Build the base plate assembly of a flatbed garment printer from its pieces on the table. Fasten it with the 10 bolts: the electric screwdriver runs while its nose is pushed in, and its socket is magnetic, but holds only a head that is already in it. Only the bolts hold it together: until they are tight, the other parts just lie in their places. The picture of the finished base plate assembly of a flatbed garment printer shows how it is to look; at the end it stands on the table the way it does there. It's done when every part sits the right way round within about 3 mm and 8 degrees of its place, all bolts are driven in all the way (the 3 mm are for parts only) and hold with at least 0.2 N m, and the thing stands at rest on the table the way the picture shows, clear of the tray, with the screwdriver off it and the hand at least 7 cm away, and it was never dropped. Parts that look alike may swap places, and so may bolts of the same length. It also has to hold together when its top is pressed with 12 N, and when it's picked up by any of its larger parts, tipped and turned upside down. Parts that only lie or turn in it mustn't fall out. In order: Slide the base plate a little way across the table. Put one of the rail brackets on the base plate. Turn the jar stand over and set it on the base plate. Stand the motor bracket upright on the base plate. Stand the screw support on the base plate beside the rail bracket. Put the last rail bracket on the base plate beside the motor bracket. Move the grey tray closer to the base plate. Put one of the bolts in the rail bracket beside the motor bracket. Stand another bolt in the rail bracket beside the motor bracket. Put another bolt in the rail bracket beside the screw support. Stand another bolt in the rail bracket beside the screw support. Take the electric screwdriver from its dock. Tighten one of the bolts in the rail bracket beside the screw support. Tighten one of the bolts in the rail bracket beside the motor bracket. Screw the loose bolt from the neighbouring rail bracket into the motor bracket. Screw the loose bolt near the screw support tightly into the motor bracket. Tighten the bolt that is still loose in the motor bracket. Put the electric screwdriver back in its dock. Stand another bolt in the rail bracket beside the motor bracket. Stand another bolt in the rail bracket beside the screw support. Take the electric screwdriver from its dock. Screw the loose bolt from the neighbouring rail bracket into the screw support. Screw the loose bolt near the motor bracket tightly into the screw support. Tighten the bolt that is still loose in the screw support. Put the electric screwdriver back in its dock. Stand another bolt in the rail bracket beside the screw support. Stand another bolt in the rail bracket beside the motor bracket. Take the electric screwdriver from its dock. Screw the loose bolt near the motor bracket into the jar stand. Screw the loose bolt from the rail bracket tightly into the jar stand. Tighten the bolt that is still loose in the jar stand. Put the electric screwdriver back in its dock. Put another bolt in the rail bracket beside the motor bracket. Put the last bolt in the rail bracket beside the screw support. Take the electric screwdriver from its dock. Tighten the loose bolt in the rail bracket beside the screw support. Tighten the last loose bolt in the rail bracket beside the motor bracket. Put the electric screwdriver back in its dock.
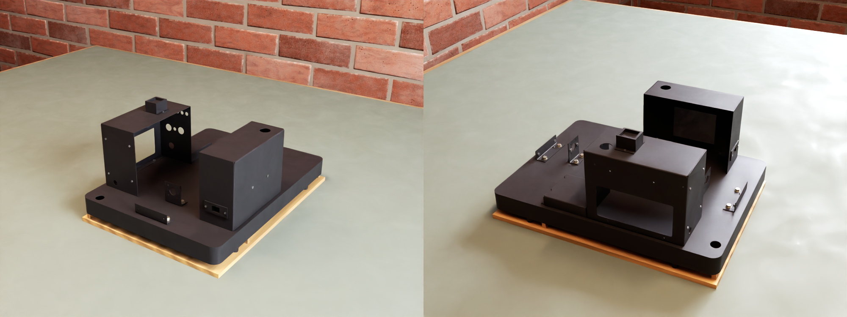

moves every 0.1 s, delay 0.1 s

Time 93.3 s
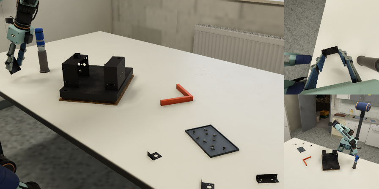C525 R363608566455588514529500596055e434511484

R503504500505496518500
R503507499503496514500
R502511499502497509500
R501514499501499505500
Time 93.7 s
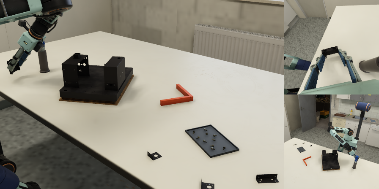C525 R365611566433572516523500597055e441532476

R500514500
R500511501500500500500
R500508500
R500504500
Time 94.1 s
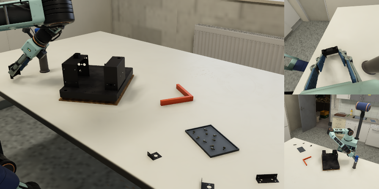C525 R365616566431571516523500597055e442537477

R500502500
R500501500500500500500
hold
hold
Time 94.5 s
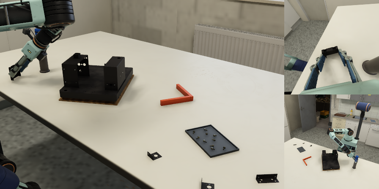C525 R365617566431571516523500597055e442537477

hold
R500502500e501506498
R500504500
R500503500
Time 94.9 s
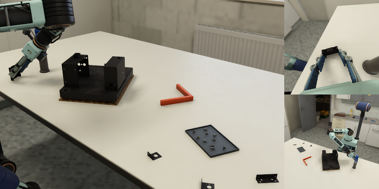C525 R365618566431571516523500597055e442539477

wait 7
R500501500
hold
hold
hold
